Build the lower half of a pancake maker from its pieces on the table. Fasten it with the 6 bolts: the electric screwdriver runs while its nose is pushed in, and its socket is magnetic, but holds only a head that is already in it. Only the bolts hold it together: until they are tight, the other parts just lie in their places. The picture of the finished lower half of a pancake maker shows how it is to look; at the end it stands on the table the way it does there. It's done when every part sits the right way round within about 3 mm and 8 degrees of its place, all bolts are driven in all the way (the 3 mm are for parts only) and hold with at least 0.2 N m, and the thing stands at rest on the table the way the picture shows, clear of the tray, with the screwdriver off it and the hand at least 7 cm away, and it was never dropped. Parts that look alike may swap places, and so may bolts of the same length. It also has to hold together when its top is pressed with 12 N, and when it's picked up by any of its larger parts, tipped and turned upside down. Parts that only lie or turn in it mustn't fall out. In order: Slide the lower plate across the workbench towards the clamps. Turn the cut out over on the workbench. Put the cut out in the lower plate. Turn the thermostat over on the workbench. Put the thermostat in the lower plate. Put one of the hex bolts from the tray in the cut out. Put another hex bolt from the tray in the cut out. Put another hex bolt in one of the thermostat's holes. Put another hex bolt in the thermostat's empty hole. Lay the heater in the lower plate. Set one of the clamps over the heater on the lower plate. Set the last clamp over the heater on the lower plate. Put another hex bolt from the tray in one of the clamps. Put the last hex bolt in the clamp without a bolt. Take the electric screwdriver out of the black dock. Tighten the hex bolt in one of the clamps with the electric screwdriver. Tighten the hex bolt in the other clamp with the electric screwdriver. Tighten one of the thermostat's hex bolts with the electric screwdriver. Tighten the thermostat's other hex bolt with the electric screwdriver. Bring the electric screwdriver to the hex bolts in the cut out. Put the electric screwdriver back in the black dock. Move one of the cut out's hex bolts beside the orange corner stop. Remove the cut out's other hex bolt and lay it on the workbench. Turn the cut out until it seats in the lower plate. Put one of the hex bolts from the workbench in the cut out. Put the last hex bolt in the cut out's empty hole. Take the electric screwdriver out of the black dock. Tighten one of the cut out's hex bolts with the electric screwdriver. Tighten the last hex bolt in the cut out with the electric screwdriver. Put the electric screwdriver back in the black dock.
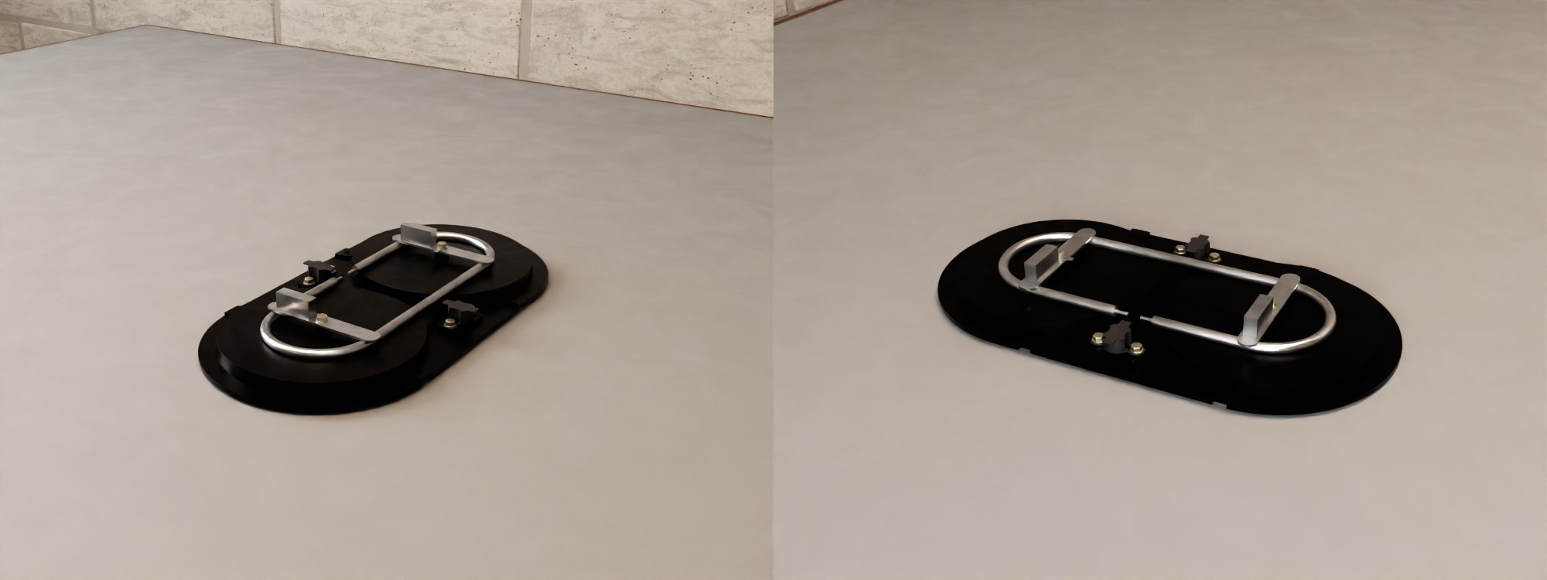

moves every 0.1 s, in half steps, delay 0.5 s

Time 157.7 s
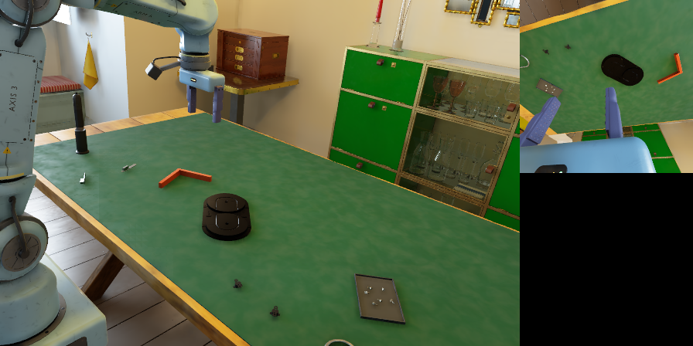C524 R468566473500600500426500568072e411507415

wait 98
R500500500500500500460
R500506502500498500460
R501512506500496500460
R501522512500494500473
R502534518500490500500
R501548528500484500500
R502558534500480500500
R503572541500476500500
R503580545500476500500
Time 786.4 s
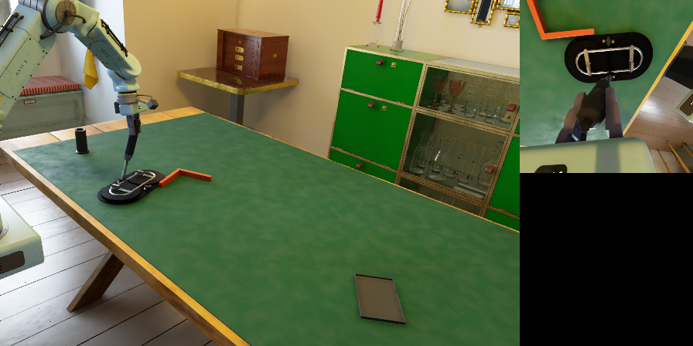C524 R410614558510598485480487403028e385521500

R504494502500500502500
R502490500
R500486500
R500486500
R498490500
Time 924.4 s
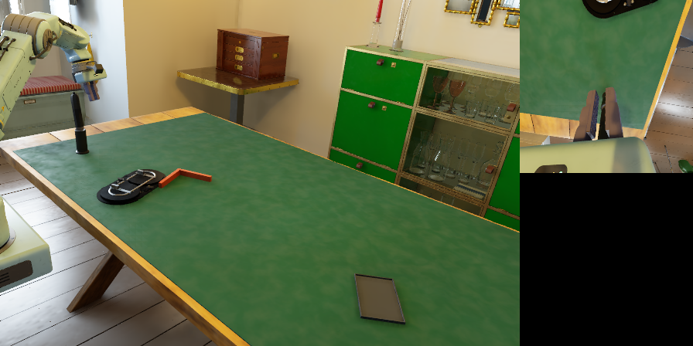C524 R365601596529595486456500410012e355540523

R518514486502536500500
R518514484502536500500
R518512484502536502500
R520514486502536502500
R517514488502536500500
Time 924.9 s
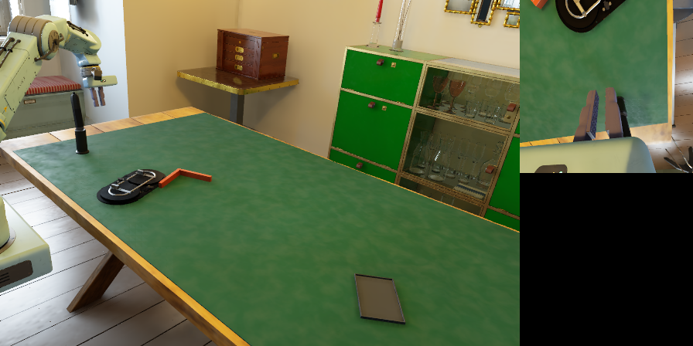C524 R370604592520595478427500431012e359540523

R518512486502536500500
R518512484504536500500
R518512484504536500500
R518512486502536500500
R520514486502536500500
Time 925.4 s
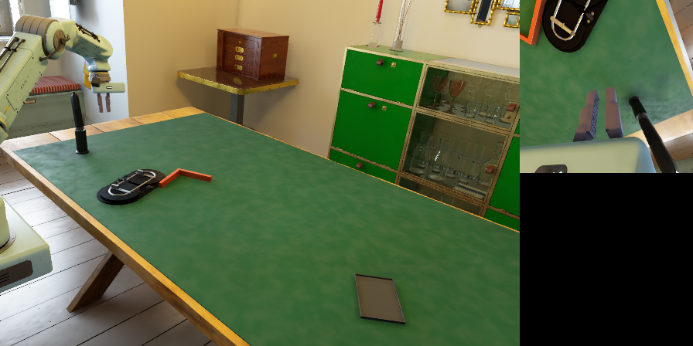C524 R376608588510596474407500464012e365540522

R520514486502538500500
R518510486502536500500
R518512486502536500500
R518512486502536500500
R520514484502536498500
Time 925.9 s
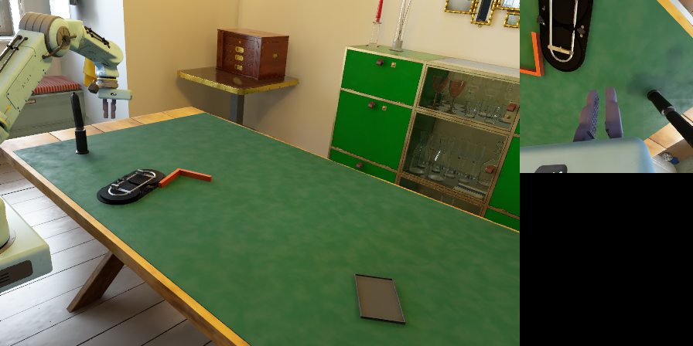C524 R381612584501597475400500499012e369537519

R520514486502536498500
R518512486502536498500
R518512486502536498500
R518512486502536498500
R520514486502536498500
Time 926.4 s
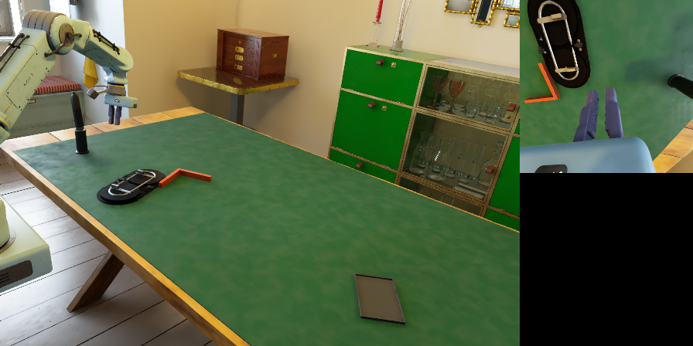C524 R386615580492597478406500534012e372535517

R520514484502536498500
R518514484502536498500
R518514486502536498500
R520512486502538498500
R520512484502536498500
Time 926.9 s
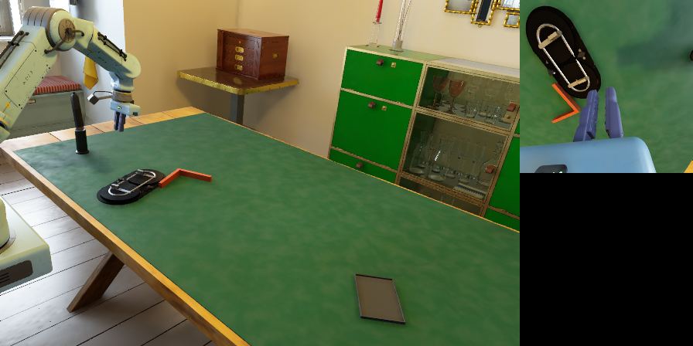C524 R390619576488598483421500561012e374533515

R518514484500536498500
R518514486500536498500
R520512486500536498500
R520512484500536498500
R518514486500536496500
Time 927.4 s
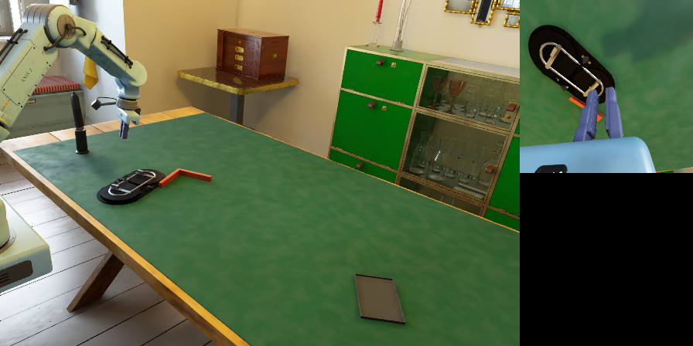C524 R396623572484598490447500585012e375531513

R518514486500536496500
R518512486500536498500
R520512486500536498500
R517512488500536498500
R518514486500538496500
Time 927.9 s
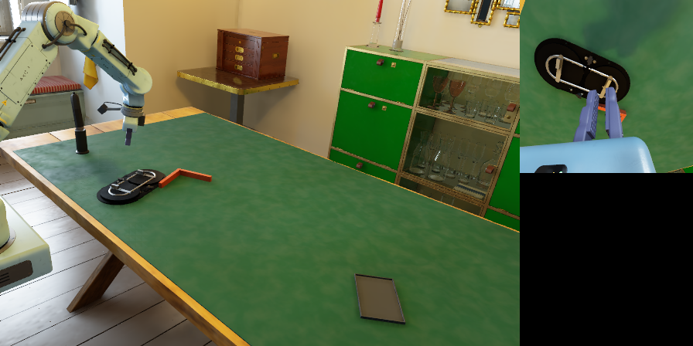C524 R401626568484599496479500598012e376530511

R520514486500536496500
R520512486498536498500
R520512486498536498500
R518512486500536498500
R518514486498536498500
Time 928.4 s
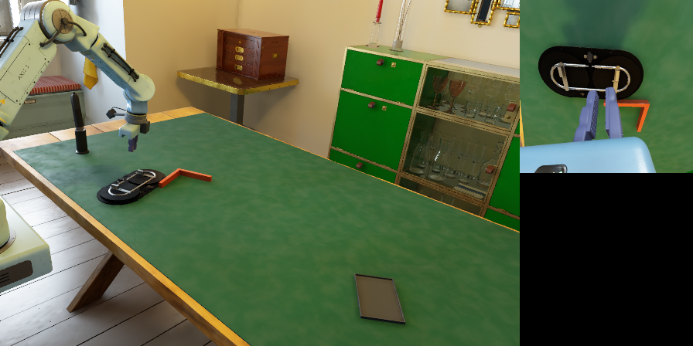C524 R406630564486599502515500599012e375529511

R518514486498536498500
R518514484498536498500
R518512484498536498500
R518514486498536498500
R518514486498536498500
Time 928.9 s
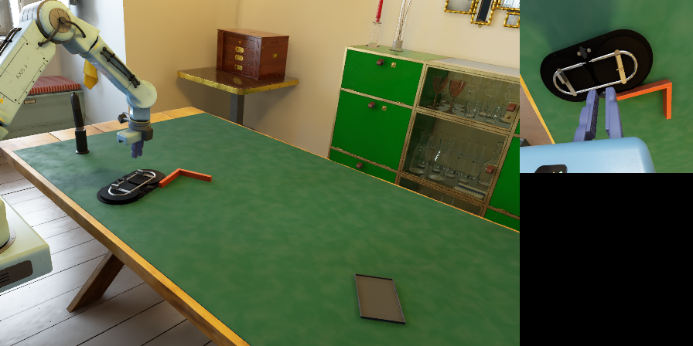C524 R412634560491599506551500586012e374530512

R520514486498536498500
R520514486498536500500
R518516484498536500500
R518520486498536498500
R513530489498530498500
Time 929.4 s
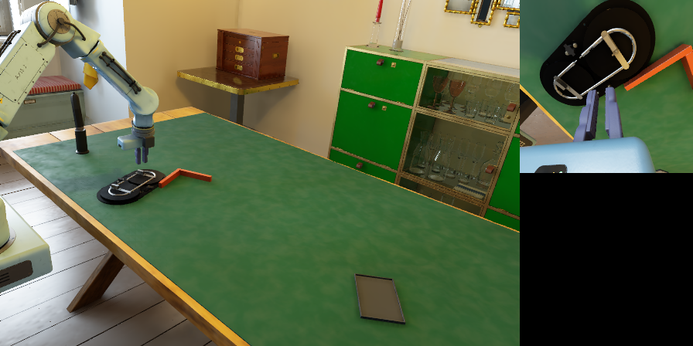C524 R417638556495600506578500563012e373532515

R509540493498518500500
R507536495500510500500
R502524498
R500512500
hold
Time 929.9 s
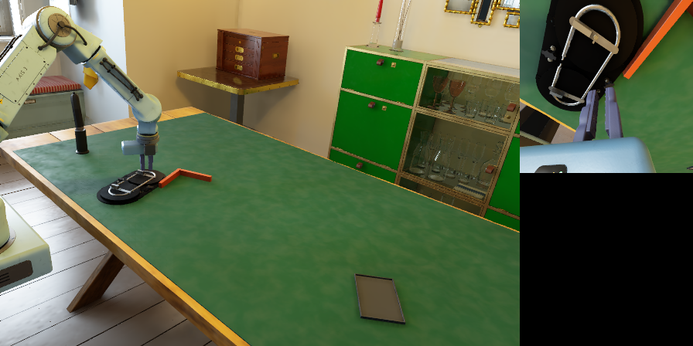C524 R422643552498600506594500533012e372537518

hold
hold
hold
hold
hold
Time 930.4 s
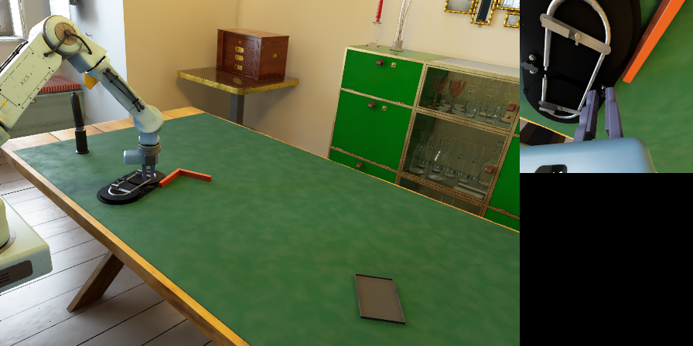C524 R423650551498600505596500527012e374540520

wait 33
R500500500500500502503
R498500500502498504503
R498502500505494507503
R500502498511488511496
R500504498512486515500
R500504500514484520500
R498504502514482522500
R500502500514482520500
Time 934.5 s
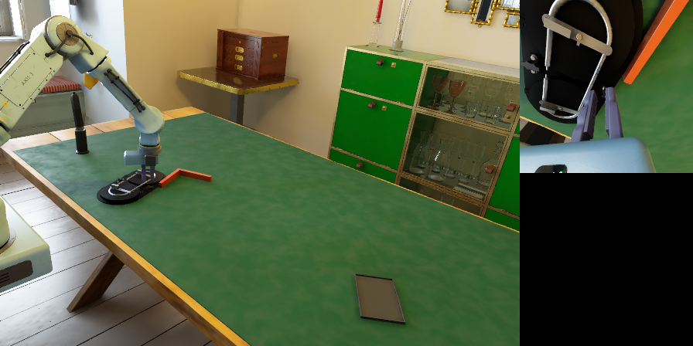C524 R423650551496600506596502528015e375540520

R498504500512484517500
R498504500508488515500
R498506500505492509500
R500508498502496504500
R500508500
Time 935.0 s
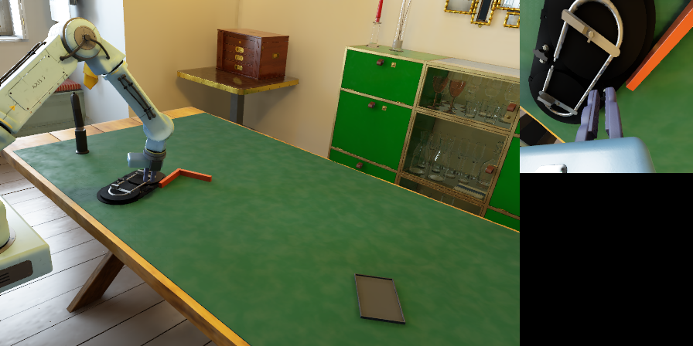C524 R422651551476596517588514544010e391539513

hold
hold
hold
hold
hold
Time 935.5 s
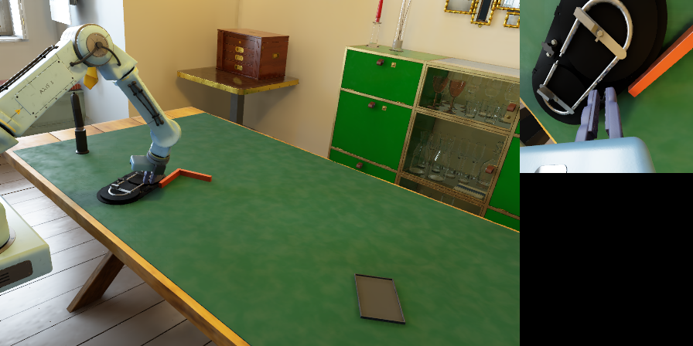C524 R422652551468593519584519551010e397541511

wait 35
R500502500
R500506500
R500508500
R500506500
R500504500
R500504500
R500504500
hold
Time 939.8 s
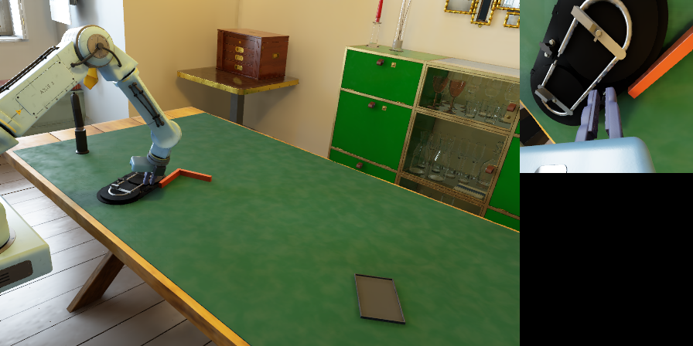C524 R422653551468593519584519551010e397542512

R500502500
hold
hold
hold
hold
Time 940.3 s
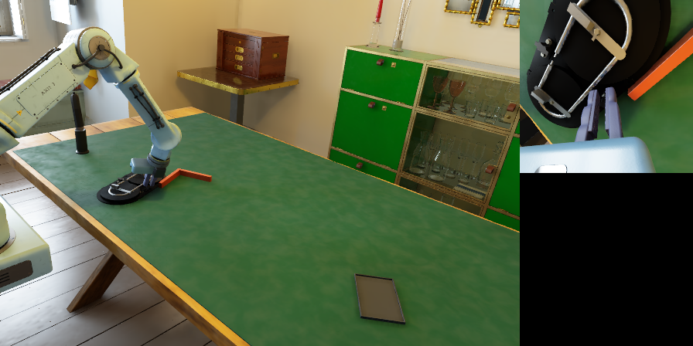C524 R422654551468593519584519551010e398543512

R500500500500500500490
hold
hold
hold
hold
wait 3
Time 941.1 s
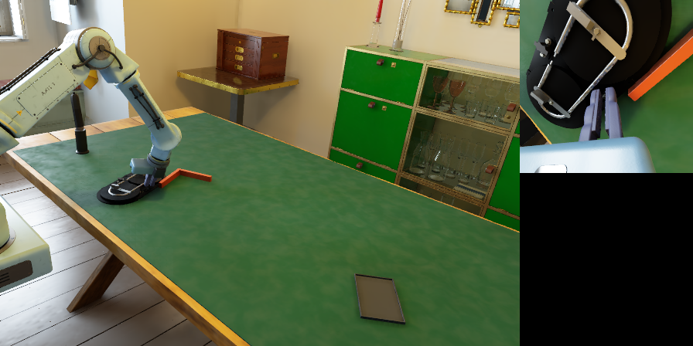C524 R422654551468593519584519551006e398543512

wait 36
R500500500
R502498500
R502496500
R502494498
R500494498
R500494498
R500494500
R502496500
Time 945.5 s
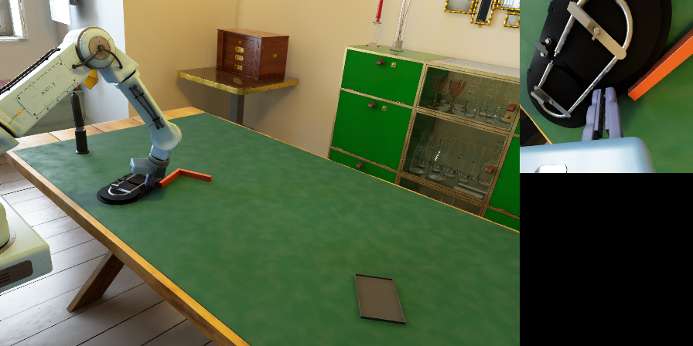C524 R422654551468593519584519551005e398543512

R502496498
R500496498
hold
hold
R500500500
